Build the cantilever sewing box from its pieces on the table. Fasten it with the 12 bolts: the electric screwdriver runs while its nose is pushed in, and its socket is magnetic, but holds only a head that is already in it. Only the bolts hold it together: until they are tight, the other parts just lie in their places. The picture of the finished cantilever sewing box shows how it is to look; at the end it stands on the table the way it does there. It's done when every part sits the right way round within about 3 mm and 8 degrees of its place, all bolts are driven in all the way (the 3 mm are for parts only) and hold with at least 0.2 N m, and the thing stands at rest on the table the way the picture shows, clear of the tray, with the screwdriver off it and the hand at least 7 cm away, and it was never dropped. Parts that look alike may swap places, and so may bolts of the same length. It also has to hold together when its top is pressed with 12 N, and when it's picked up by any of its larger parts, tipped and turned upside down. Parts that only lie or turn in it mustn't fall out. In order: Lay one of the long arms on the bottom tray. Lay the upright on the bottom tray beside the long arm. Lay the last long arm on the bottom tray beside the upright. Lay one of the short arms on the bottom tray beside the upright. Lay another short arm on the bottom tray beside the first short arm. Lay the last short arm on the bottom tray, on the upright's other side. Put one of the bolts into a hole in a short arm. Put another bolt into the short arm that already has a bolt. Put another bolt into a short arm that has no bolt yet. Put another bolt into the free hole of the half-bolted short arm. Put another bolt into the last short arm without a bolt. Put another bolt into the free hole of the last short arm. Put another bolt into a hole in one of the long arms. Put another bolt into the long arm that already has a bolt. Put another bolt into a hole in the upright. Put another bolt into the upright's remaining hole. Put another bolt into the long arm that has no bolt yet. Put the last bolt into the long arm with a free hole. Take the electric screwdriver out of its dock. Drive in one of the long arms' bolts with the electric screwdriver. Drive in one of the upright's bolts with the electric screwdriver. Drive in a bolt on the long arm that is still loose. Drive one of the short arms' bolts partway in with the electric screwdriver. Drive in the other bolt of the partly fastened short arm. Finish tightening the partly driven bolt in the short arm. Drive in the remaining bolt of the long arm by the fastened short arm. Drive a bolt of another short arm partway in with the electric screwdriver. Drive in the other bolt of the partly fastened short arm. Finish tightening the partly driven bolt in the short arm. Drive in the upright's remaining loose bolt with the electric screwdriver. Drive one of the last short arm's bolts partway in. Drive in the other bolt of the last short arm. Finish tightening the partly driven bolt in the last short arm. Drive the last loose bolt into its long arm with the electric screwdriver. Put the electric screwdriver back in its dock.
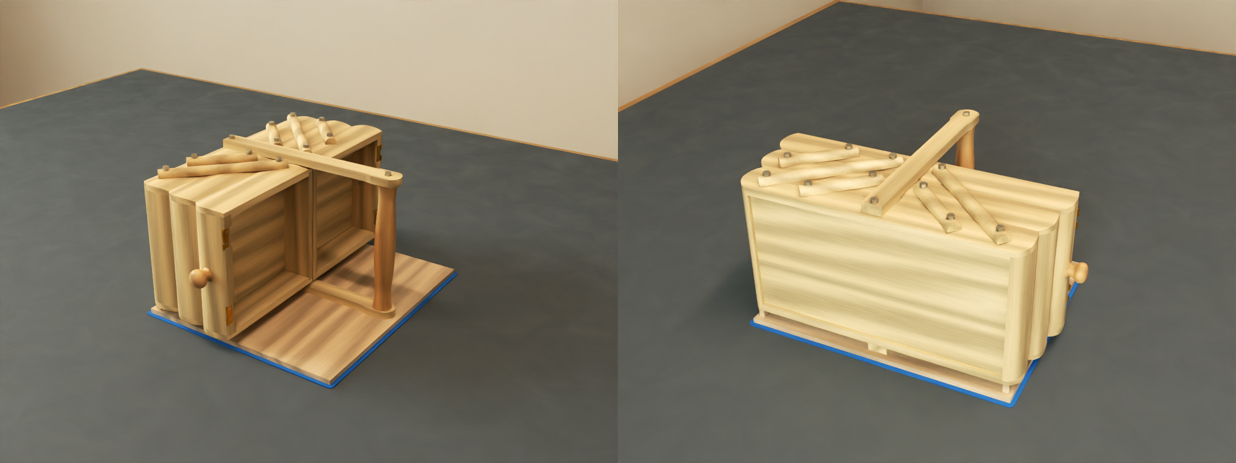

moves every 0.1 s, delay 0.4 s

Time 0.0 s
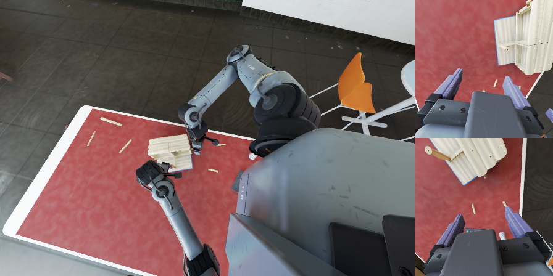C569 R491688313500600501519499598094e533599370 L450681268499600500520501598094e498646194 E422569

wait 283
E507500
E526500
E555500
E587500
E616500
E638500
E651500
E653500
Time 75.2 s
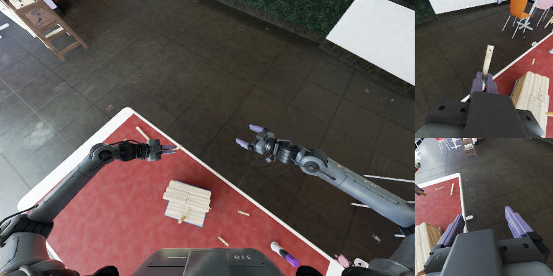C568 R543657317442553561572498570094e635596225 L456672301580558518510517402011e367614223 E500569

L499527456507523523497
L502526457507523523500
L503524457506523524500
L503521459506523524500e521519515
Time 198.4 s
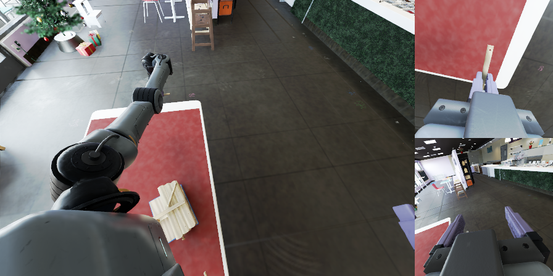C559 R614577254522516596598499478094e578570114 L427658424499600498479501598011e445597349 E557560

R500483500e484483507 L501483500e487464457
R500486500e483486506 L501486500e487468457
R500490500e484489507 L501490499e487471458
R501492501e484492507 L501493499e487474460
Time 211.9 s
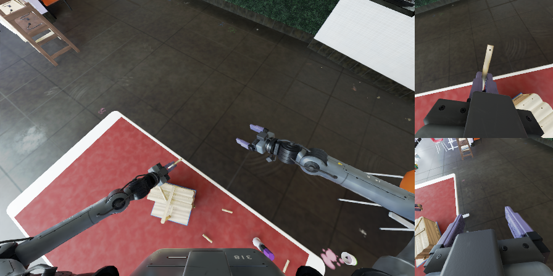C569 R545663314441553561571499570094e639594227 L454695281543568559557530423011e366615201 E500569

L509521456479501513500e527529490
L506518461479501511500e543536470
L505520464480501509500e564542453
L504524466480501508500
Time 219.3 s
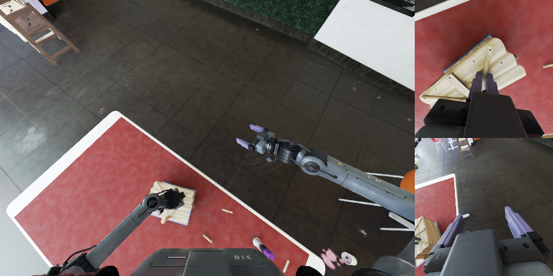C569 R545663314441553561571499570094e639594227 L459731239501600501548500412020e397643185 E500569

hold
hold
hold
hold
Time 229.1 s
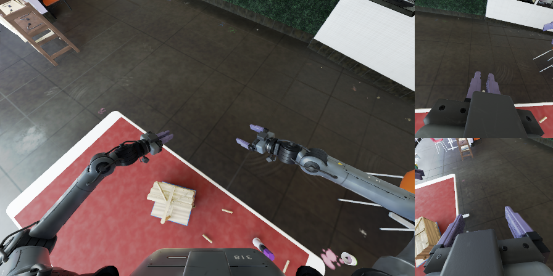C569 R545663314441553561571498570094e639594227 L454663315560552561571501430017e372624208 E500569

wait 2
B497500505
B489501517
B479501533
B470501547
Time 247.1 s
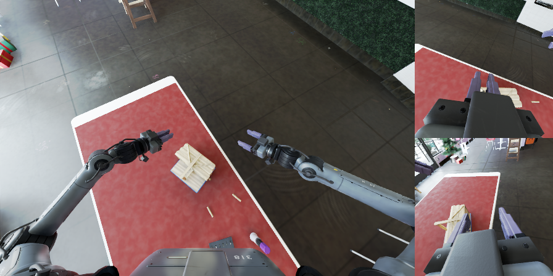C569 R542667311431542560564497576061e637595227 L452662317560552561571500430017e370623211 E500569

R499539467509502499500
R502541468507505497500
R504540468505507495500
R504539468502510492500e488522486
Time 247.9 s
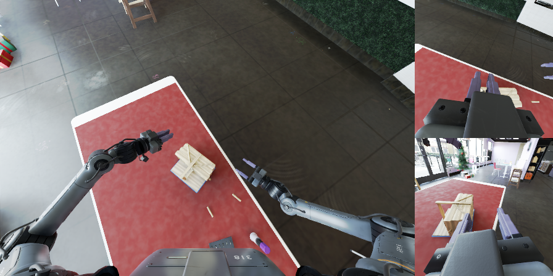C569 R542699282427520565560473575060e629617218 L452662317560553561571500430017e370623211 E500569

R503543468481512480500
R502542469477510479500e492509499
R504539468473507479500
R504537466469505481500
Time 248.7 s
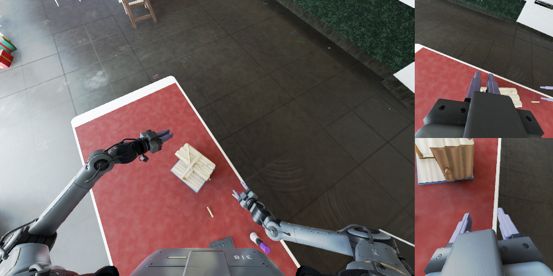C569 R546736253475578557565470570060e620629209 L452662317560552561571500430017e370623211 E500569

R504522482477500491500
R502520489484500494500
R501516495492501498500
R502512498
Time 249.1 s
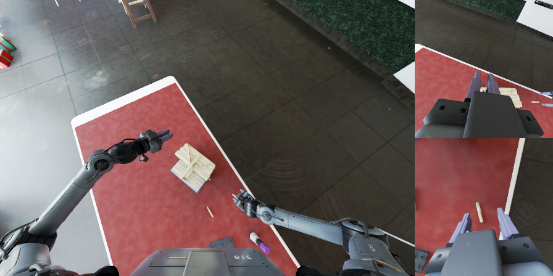C569 R548747241494598521563488577060e617631213 L452662317560552561572500430017e370623211 E500569

R502508499499500500500
R500504500
R499501501
hold
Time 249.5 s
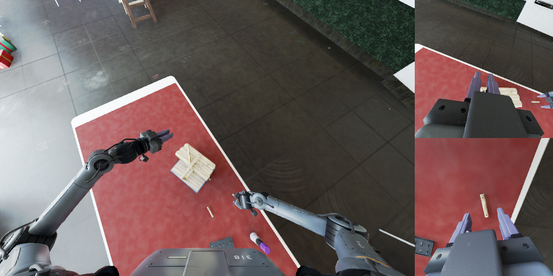C569 R549755237500600502563498578060e610637216 L452662317560552561571500430017e370623211 E500569

hold
hold
hold
hold
hold
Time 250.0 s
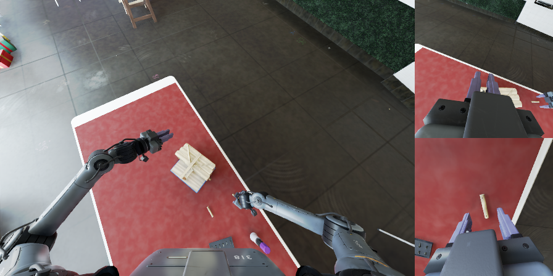C569 R549756237500600501563499578060e608638216 L452662317560552561571500430017e370623211 E500569

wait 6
R500500500500500500466
R500504501
R499510502500500499500
R499515503
R499517502500499499500
R500514501
R500510501
R501505501
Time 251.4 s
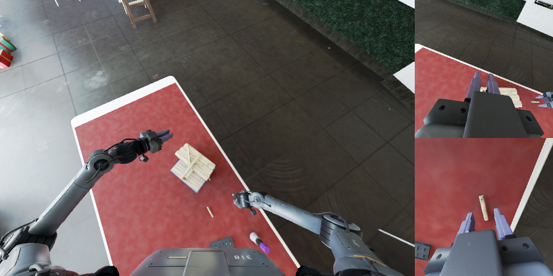C569 R549759237501600501563498578039e607639216 L452662317560552561571500430017e370623211 E500569

R500502501
hold
hold
hold
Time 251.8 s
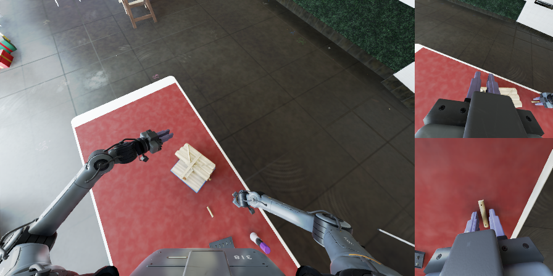C569 R549765238502600501562498578026e603642217 L452662317560552561571500430017e370623211 E500569

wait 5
R499501500
R498502500
hold
R500501500
hold
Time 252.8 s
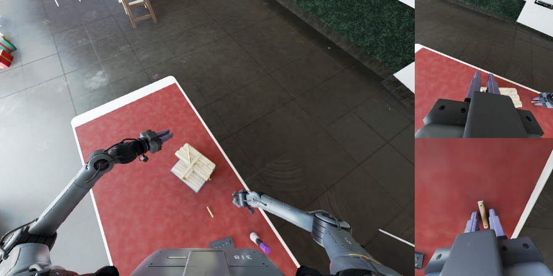C569 R549765238502600501562498578026e602642217 L452662317560552561571500430017e370623211 E500569

hold
R500502500
hold
R500500500
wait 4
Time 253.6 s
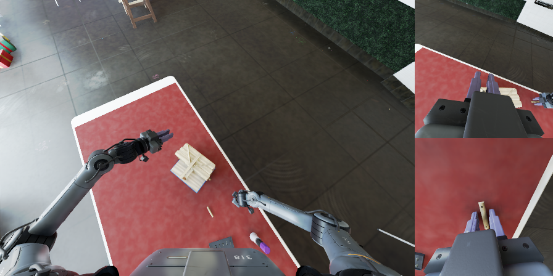C569 R548766238502600501562498578026e602642217 L452662317560552561571500430017e370623211 E500569

hold
hold
R500500500500500500494
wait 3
R500500500500500500494
hold
R500500500500500500495
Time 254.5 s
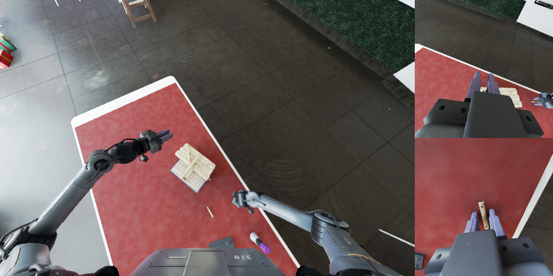C569 R548765238502600501562498578026e602642217 L452662317560552561571500430017e370623211 E500569

hold
R500500500500500500497
hold
R500500500500500500497
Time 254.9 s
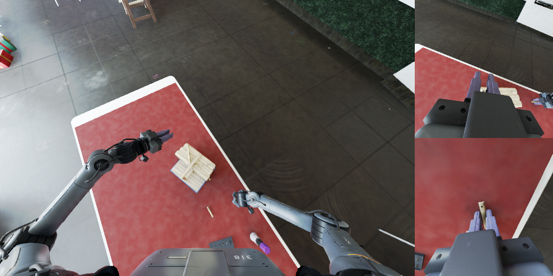C569 R549765238502600501562498578014e602642217 L452662317560552561571500430017e370623211 E500569

R500500500500500500497
R500500500500500500497
R500500500500500500497
R500500500500500500497
R500500500500500500497
R500500500500500500497
R500500500500500500497
R500500500500500500497
R500500500500500500497
R500500500500500500497
R500500500500500500497
R500500500500500500497
R500500500500500500497
R500500500500500500497
R500500500500500500497
R500500500500500500497
R500500500500500500497
R500500500500500500497
R500500500500500500497
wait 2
R500500500500500500497
R500500500500500500497
R500500500500500500497
R500500500500500500497
R500500500500500500497
R500500500500500500497
R500500500500500500497
R500500500500500500497
R500500500500500500497
R500500500500500500497
R500500500500500500497
R500500500500500500497
hold
R500500500500500500497
R500496500501500501497
R499488500502499502497
R497477502504497505500
R493466507508494509500
R490458512511491512500
R485453516514489514500
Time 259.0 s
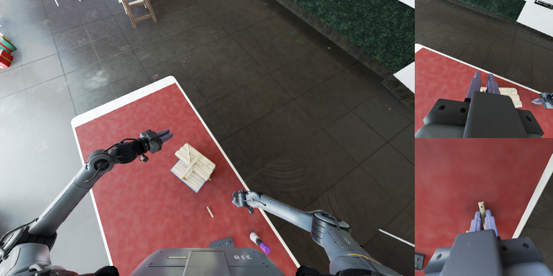C569 R548765238501600502562498578011e602642217 L452662317560552561571500430017e370623211 E500569

R481451519515488513500
R479451520514488509500
R478454520513489505500
R478456520512490503500e508489506
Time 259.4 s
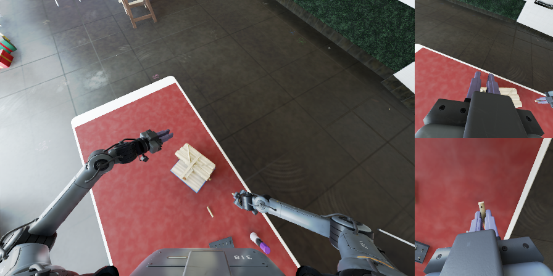C569 R546751241489599512556496583011e614634215 L452662317560552561571500430017e370623211 E500569

R477462522511491500500
R475472527509491498500
R469482530507492496500
R465490532505492494497
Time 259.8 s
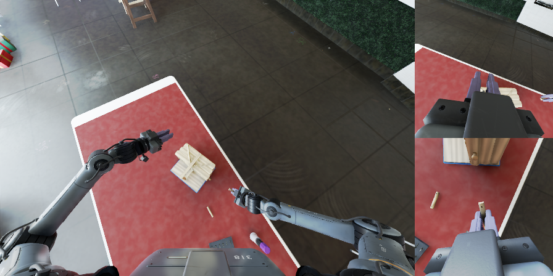C569 R537730250472592528542485590011e623625215 L452662317560552561571500430017e370623211 E500569

R463497533502492493497
R465501535500493492497
R465502536497493490497
R466503536495493489497
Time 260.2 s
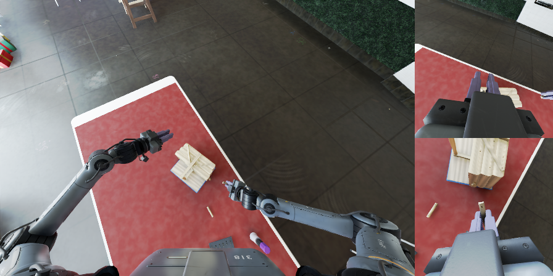C569 R526717261470588537529472591011e620627221 L452662317560552561571500430017e370623211 E500569

R466502536491492488497
R467500534487492487497
R469499530485492487500e411511524
R475503524484492488500
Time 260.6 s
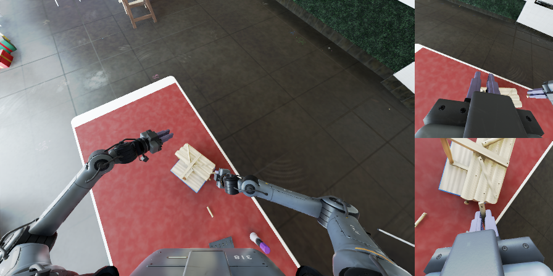C569 R511717276477591534514469594011e603637232 L452662317560552561572500430017e370623211 E500569

R483509514486493490500
R492512507492496494500
R498513502496499497500
R501511499
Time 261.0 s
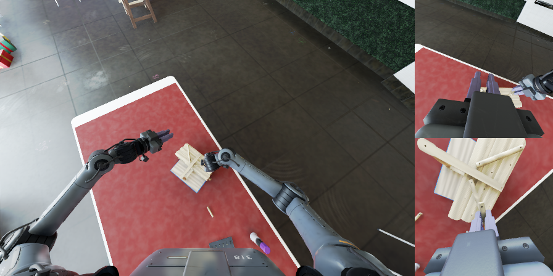C569 R496717291491598516498483599011e570645243 L452662317560552561572500430017e370623211 E500569

R500506501
R501504500
hold
hold
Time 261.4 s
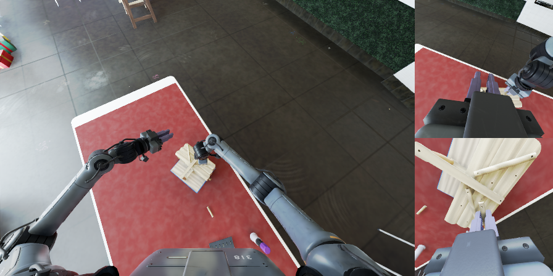C569 R492722295501600501491499600011e552640252 L452662317560552561571500430017e370623211 E500569

hold
hold
hold
hold
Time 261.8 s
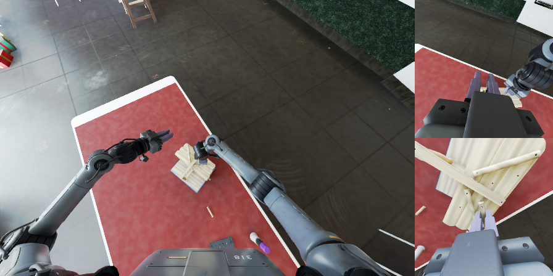C569 R492723295501600501491499600011e552640252 L452662317560552561571500430017e370623211 E500569

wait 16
R499503500500499500500
R499506499
R499508499
R499510499
R499508500500500501500
R500504500
hold
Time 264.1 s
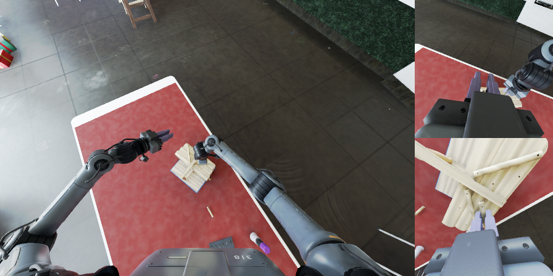C569 R492725295501600501490499599011e552640252 L452662317560552561571500430017e370623211 E500569

hold
hold
hold
hold
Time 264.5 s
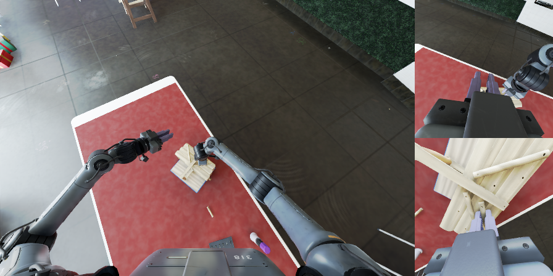C569 R491728295500600501490499599011e552640252 L452662317560552561571500430017e370623211 E500569

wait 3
R499501500
R499502500
R500503501
R501504501
R500503500
R500501500
R500501500
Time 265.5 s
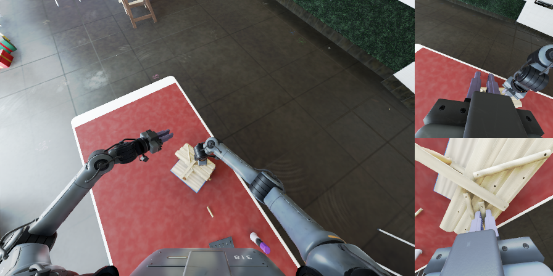C569 R491728295500600501490499599011e552640252 L452662317560552561571500430017e370623211 E500569

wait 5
R500501500500500500514
R500501500500500500506
hold
hold
hold
hold
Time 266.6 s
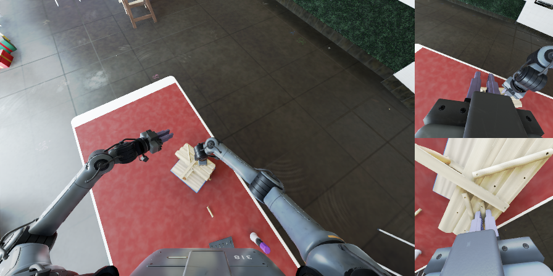C569 R491729295500600501490499599011e551640252 L452662317560552561571500430017e370623211 E500569

hold
hold
hold
hold
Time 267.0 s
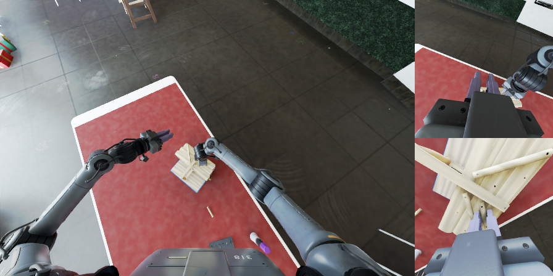C569 R491729295500600501490499599017e551640252 L452662317560552561571500430017e370623211 E500569

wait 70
R500500500
R500493501501501501500
R499485501503502504500
R501475504506504510500
R504468507509507516500
R513464509512510522500e562512469
R521462509514512525500
R529463510514514525500
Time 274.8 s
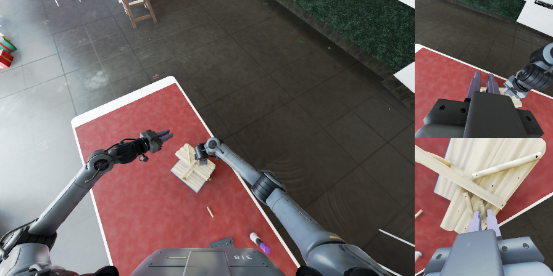C569 R491725296495600505492495600017e554641251 L452662317560552561571500430017e370623211 E500569

R531462513513514523500
R534461516512514521500
R536461517511514520500
R537463516508514518500
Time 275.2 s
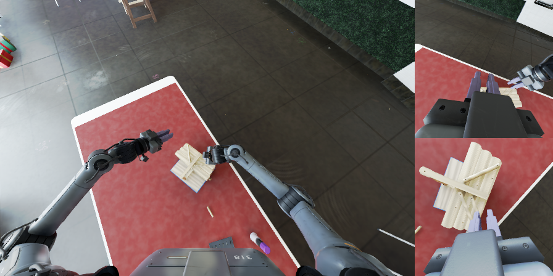C569 R497709299467591525513478597017e579645239 L452662317560552561571500430017e370623211 E500569

R536465515506514517500
R535466515504513516500
R535467513502511515500
R535466513500510514500
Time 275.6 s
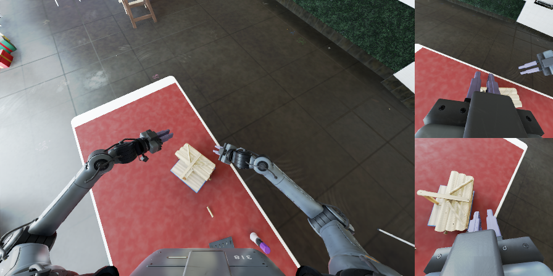C569 R512693306449572548540471587017e602641223 L452662317560552561571500430017e370623211 E500569

R535466513498509513500
R531468511495506511500
R527472508494504509500
R520479506495503506500
